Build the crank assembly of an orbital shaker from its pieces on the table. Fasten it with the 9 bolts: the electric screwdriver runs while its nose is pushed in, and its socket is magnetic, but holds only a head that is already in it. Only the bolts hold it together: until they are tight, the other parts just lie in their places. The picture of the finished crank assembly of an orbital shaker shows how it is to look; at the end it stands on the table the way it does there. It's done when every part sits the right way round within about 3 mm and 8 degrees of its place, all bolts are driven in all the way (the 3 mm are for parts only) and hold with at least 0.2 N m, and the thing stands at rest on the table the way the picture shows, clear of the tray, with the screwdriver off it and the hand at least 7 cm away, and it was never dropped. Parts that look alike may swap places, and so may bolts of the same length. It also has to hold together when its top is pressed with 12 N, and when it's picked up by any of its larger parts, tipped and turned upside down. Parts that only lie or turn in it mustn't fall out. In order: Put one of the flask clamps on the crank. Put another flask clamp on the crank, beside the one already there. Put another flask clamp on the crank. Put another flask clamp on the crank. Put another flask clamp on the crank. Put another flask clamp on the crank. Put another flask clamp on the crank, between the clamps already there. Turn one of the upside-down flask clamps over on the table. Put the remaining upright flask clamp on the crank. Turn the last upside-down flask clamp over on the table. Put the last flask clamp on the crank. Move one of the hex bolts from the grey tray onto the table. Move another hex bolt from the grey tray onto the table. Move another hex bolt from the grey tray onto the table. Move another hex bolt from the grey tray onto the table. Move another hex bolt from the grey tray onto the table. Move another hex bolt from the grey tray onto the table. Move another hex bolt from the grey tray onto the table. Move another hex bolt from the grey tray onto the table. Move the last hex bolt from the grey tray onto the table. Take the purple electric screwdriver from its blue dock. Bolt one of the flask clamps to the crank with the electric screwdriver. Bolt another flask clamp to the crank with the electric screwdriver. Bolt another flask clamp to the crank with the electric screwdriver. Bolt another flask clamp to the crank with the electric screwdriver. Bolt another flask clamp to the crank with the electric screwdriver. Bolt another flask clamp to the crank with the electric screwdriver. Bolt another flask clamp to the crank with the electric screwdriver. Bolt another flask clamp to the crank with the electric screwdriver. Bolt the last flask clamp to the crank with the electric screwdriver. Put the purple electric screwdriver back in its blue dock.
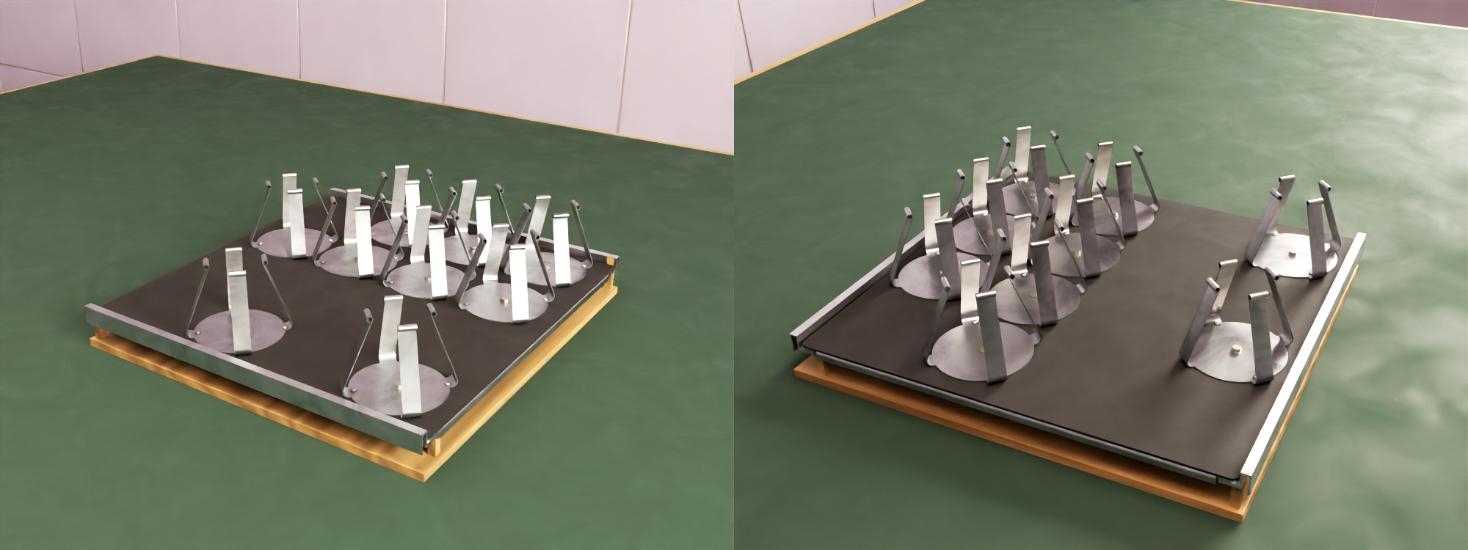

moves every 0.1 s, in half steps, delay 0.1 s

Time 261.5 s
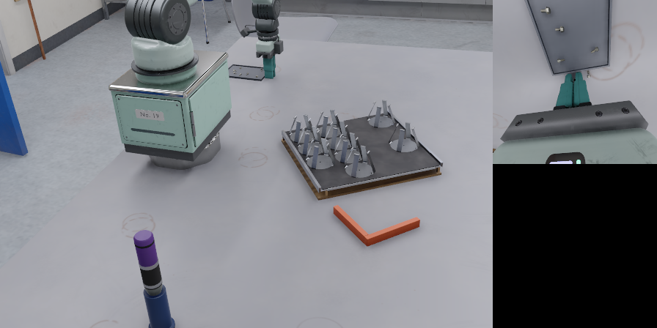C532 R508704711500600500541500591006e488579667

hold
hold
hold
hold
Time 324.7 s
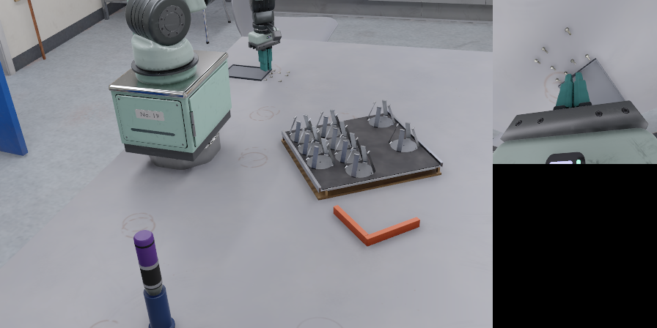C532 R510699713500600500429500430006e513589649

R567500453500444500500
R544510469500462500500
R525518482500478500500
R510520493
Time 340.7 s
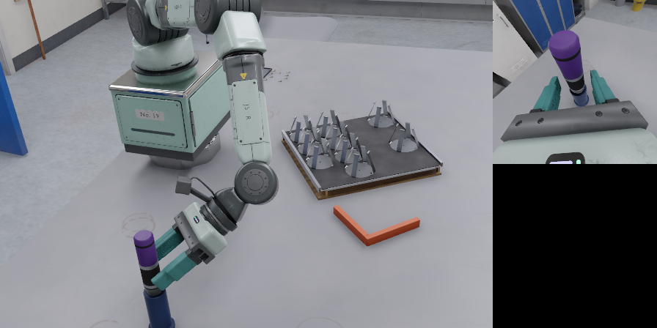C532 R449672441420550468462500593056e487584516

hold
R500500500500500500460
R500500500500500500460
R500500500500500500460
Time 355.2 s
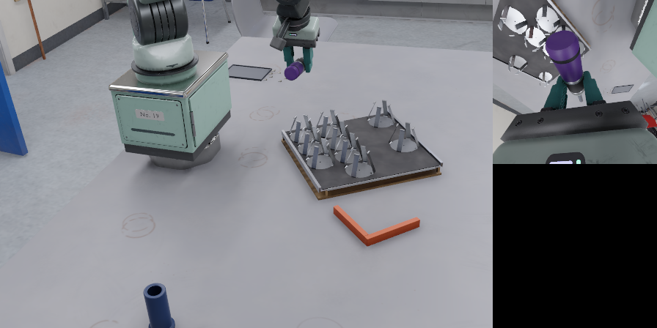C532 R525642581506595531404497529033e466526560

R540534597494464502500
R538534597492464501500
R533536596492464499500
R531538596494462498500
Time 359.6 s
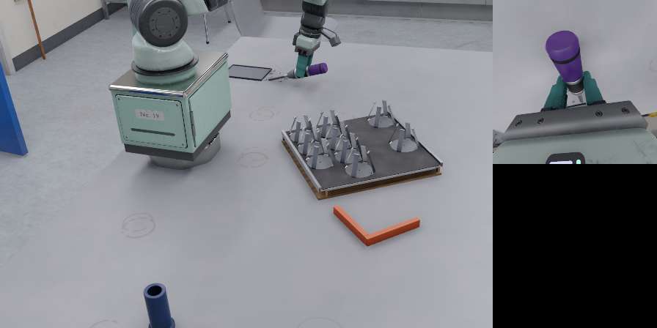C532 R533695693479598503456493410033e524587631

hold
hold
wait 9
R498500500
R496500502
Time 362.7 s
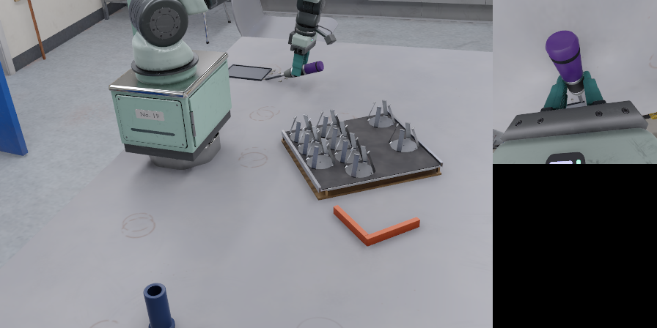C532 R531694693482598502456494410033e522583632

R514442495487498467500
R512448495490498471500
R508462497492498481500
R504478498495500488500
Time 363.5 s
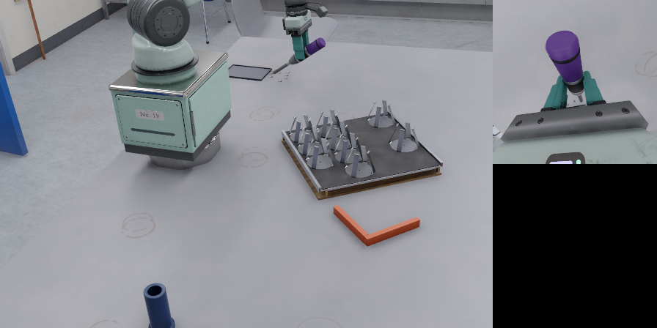C532 R534680692509599493456497410033e510567639

hold
hold
hold
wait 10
R500484500
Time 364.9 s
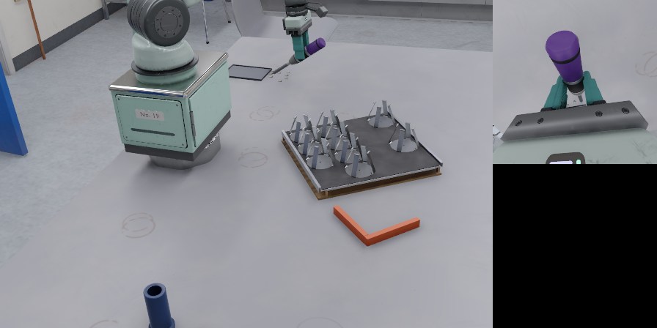C532 R534680692509599493456497410033e510567639

R500466500
R502448498
R501440490498502498500
R505440463495510492500
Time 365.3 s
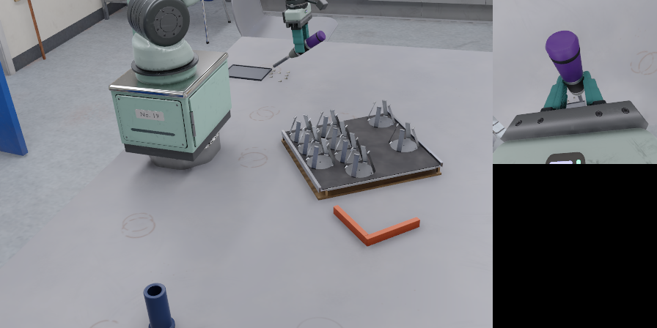C532 R534671691509599493456497410033e508561636

R511448431493518488500
R515464403491524485500
R516474392489526483500
R517480388487528483500
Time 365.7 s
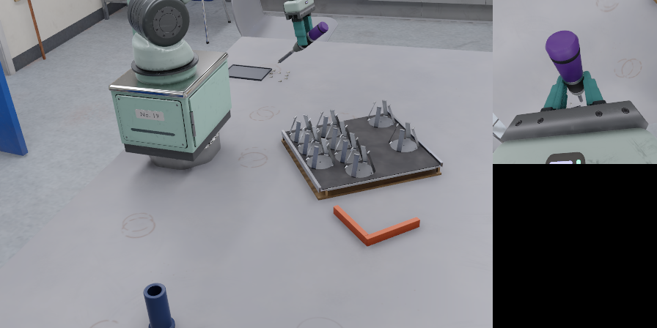C532 R537663674518597485443498418033e502549630

R520482390487528483500
R519482386487530483500
R517478386485530485500
R517478386483528485500
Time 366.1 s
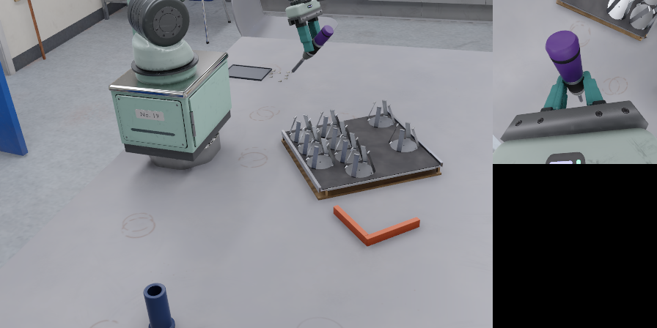C532 R540660653524594474429499430033e498544626

R517478388483528487500
R517480384483528487500
R517480386483528487500
R515482388481528489500
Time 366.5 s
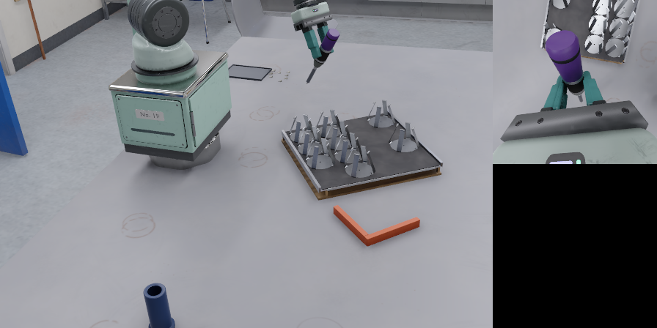C532 R545656627525586457415499448033e495539621

R516480390479528490500
R515478388479528490500
R513478389479528492500
R513476383479528494500
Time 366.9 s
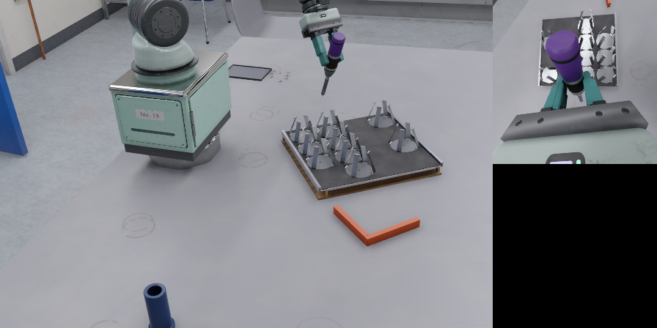C532 R548653607522579442407499464033e495538619

R511478385479528494500
R513478385479528494500
R513480385478528496500
R513482389478528498500
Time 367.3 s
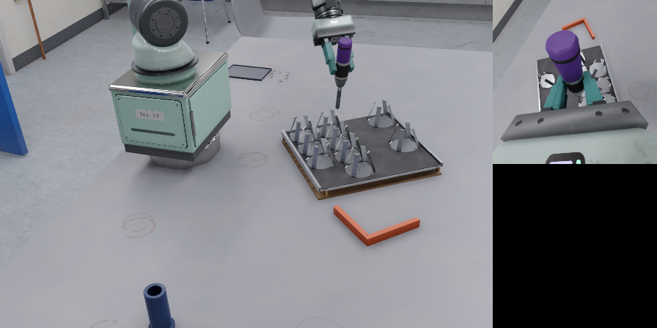C532 R551648580510567427401499486033e501541614

R510482393480528498500
R510484391478528498500
R510490397478526500500
R507508415482522501500
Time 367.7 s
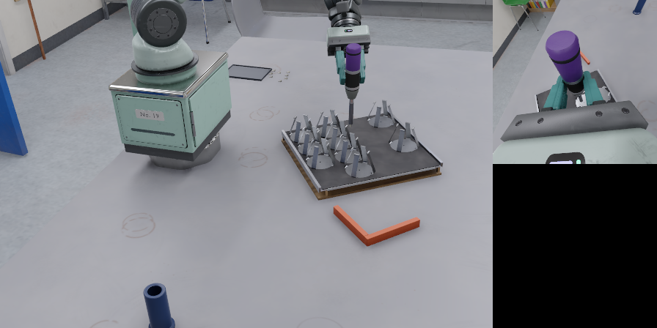C532 R553645558495555417400500506033e508546609

R505526435488516501500
R505542461492510501500
R504550480
R503548490498502500500
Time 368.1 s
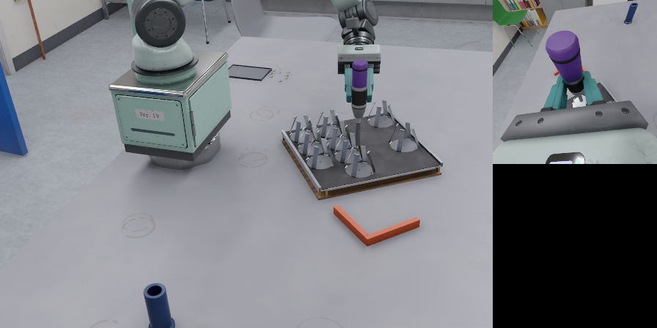C532 R554653549487550414401500514033e517556607

R502538496
R502524500
hold
hold
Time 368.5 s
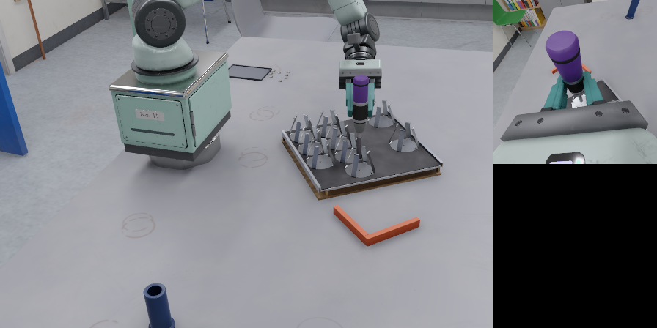C532 R554658548487550414401500515033e519560608

hold
hold
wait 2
R500500500498500500500
hold
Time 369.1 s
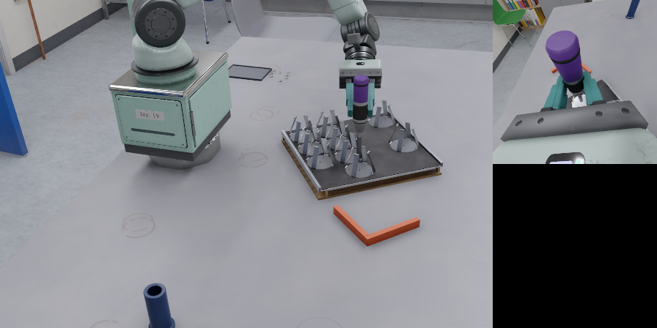C532 R554658548487550414401500515033e519560608

hold
hold
R502508504
R504524506
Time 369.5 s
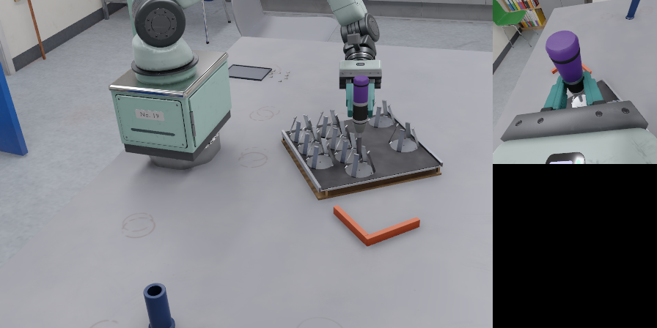C532 R554659548487549414401500515033e520561608

R504532506
R502526502
R502520500
R500516500
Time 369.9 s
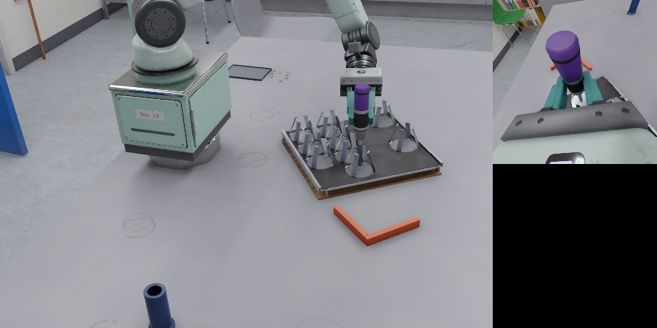C532 R555665549487549414401500515033e522565609

R500510500e505510508
hold
hold
hold
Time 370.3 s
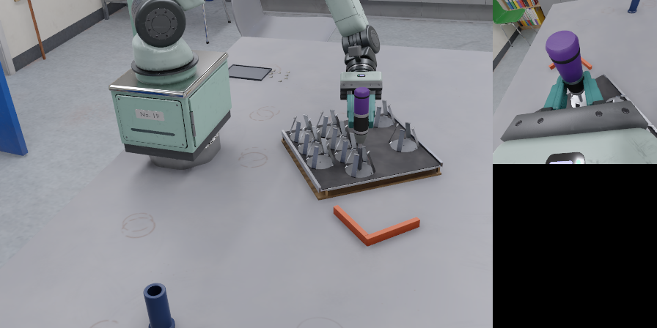C532 R555666549487549414401500515033e523567610

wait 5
R500502502
R502502504
R502502506
R500502504
R496500500
R496502496
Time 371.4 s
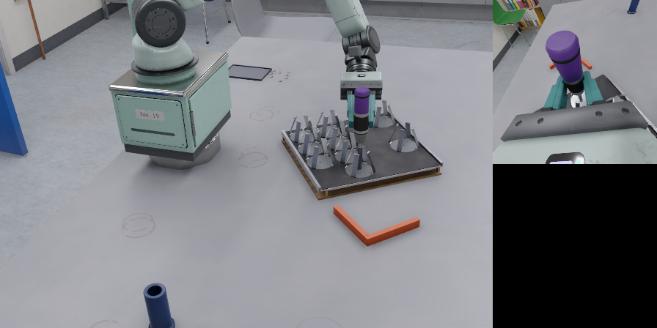C532 R555666549487548413401500515033e523567610

R500502494
R502500496
R504500498
R504502502
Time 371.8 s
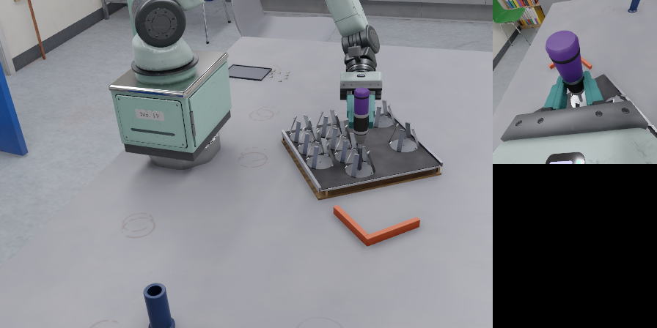C532 R555666549487550414401500515033e523567609

R502502504
R500502504
R498500500
R498502498
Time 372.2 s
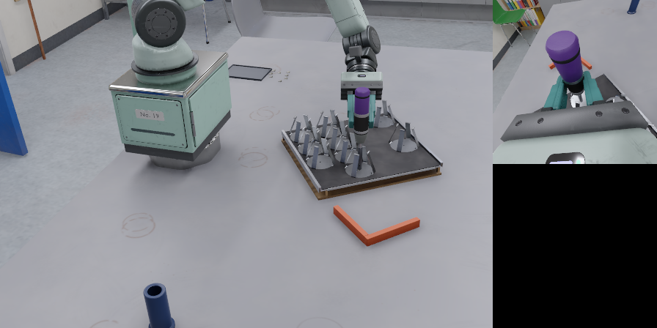C532 R555666549487549414401500515033e523567610

R498502496
R500500498
hold
R502502500
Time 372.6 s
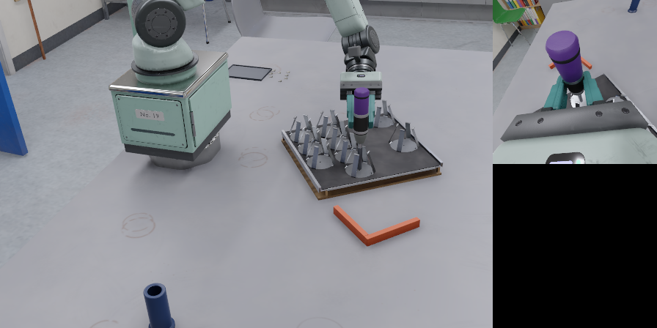C532 R555666549487549414401500515033e523566610

hold
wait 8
R500502500
R500504500
R500506500
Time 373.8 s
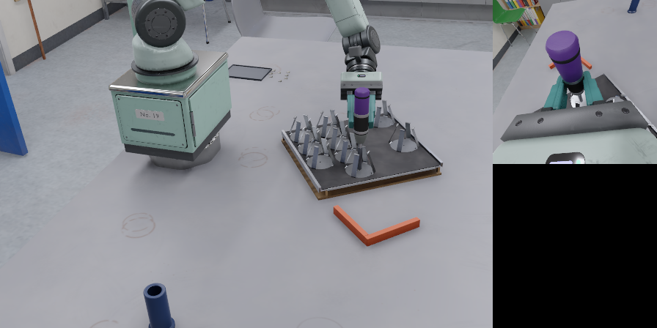C532 R555666549487549414401500515033e523567610

R500506500
hold
hold
hold
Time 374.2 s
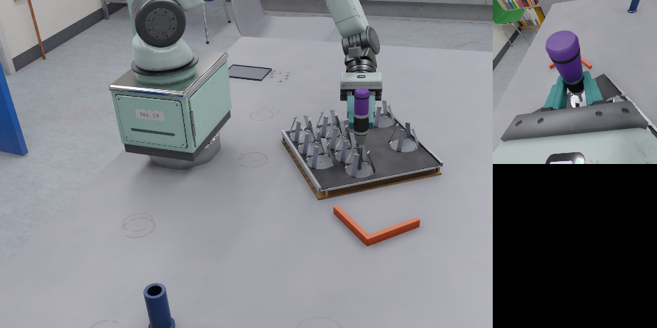C532 R555667549487549414401500515033e523567610

R500506500
hold
hold
hold
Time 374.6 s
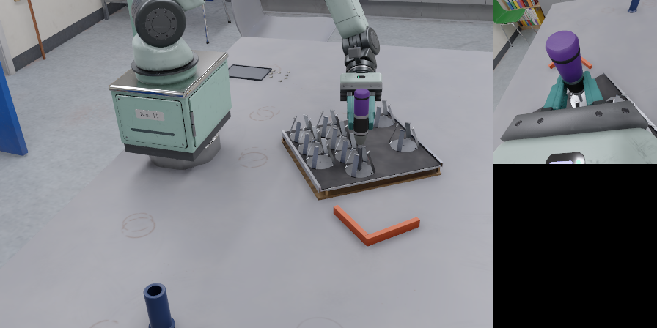C532 R555667549487549414401500515033e523568610

hold
R500506498
hold
hold
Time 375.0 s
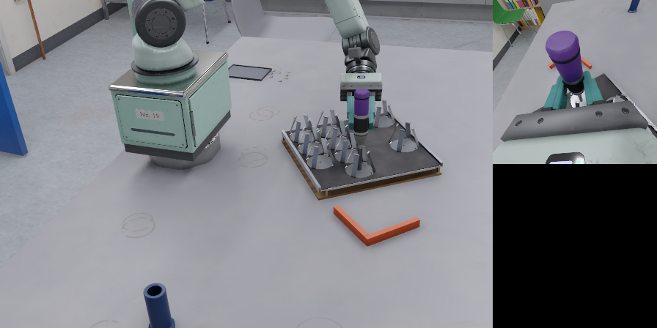C532 R555667549487549414401500515033e523568610

hold
hold
hold
R500506500
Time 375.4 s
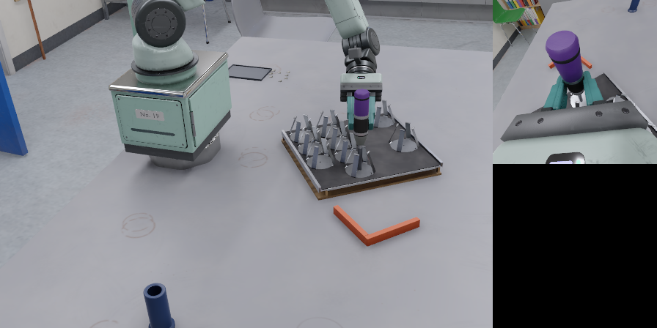C532 R555667549487549414401500515033e523568610

hold
hold
hold
hold
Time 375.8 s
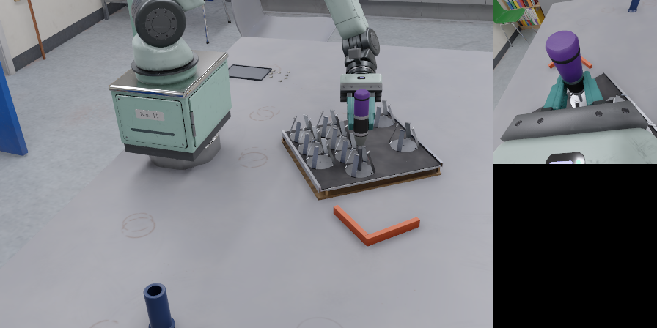C532 R555667549487549414401500515033e523568610

hold
hold
hold
R500506500
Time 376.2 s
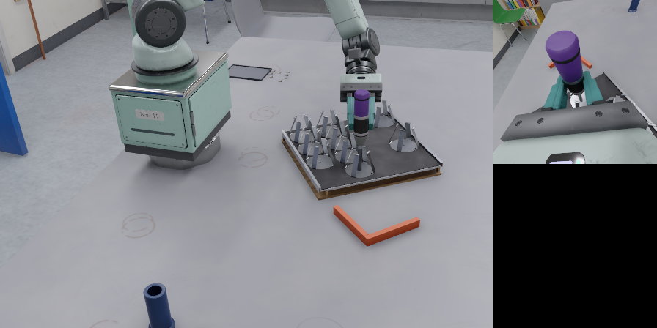C532 R555667549487549414401500515033e523568610

hold
hold
hold
hold
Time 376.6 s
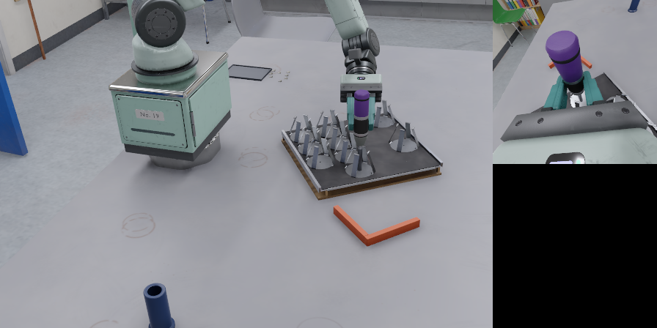C532 R555668549488549414401500514032e523568610

hold
hold
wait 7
R500498498
R500488498
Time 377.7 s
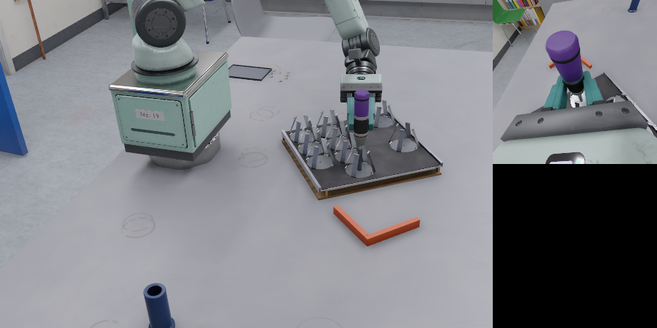C532 R555668549487549414401500515032e523568610

R500474498
R500462496
R500456496
R500460494
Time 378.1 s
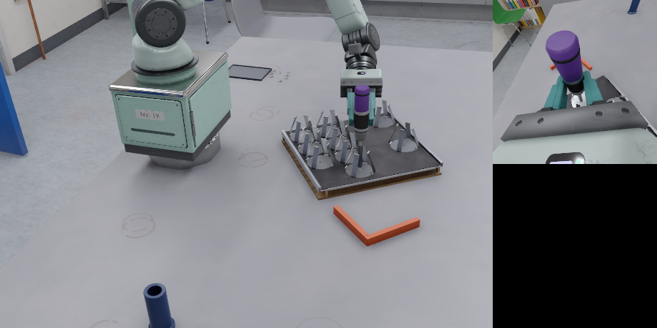C532 R555663549487549414401500514032e522564609

R500472496
R500486498
hold
hold
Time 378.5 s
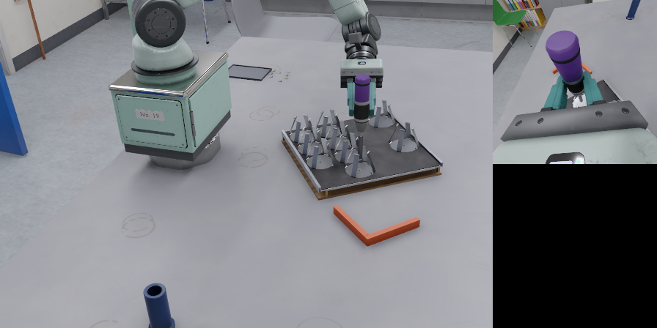C532 R555658548487549414401500515032e519560608

R502498500
hold
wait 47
R500490500
R500474502
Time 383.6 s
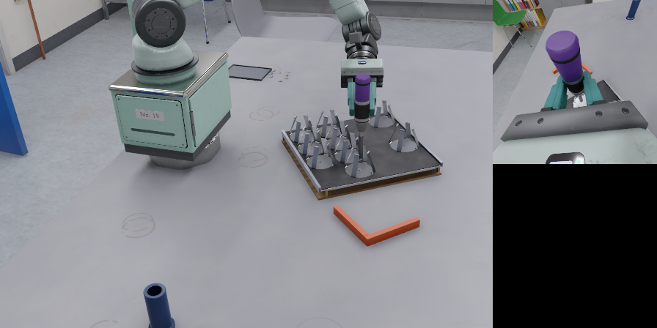C532 R555657548487549414401500515032e519560608

R500452502
R500432502
R500426506500500500500
R501440512502498500500
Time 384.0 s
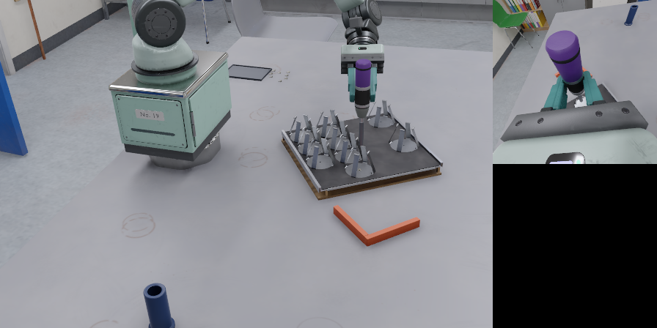C532 R555645548488550414401500514032e513552607

R500466528506492500500
R500492554512484499500
R500512582518476499500
R500528600524472500500
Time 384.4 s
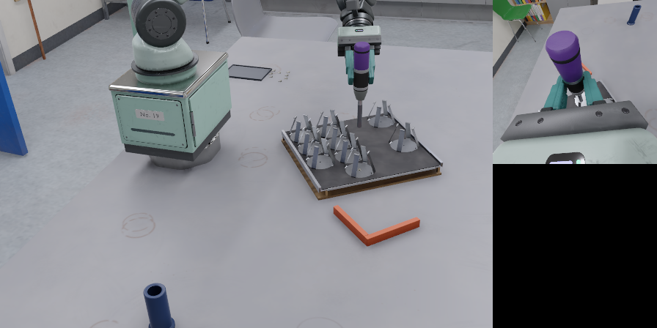C532 R555642556494555417400500507032e509546608

R499534610526470502500
R499534612526470502500
R499536618526470502500
R499534618526470504500
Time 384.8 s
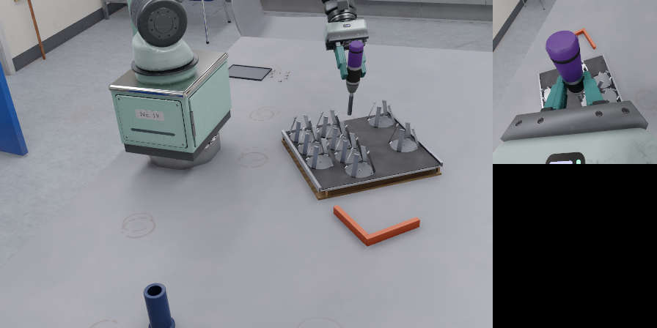C532 R555649579511569428401500485032e503542612

R497532617525470506500
R497532615525470508500
R497532617525470510500
R497530619525468510500
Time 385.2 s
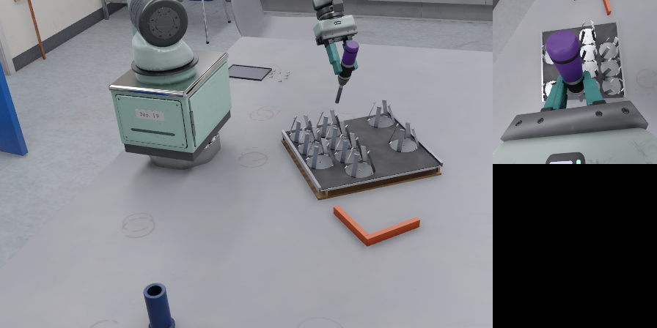C532 R554656602520581445406500465032e500541615

R495530619525468510500
R493530617523468512500
R491530615521470514500
R491528615521470514500
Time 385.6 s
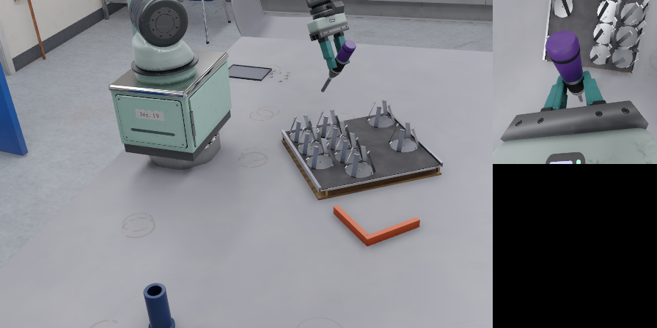C532 R553662626523590464417499445032e501542617

R491528619521470516500
R491528617521470518500
R489530615519468519500
R491528613517470519500
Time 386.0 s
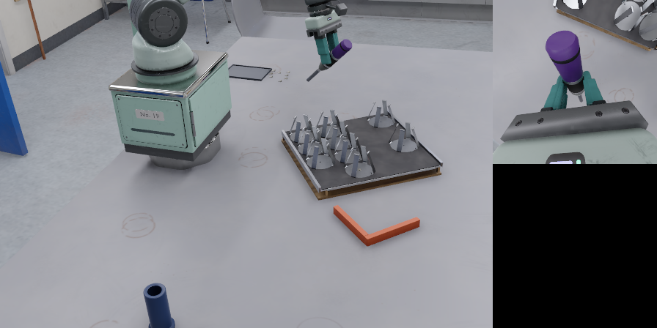C532 R550668650517597482430499428032e507548619

R491530617518468521500
R491528615516470521500
R490530603514472519500
R491538593511476517500
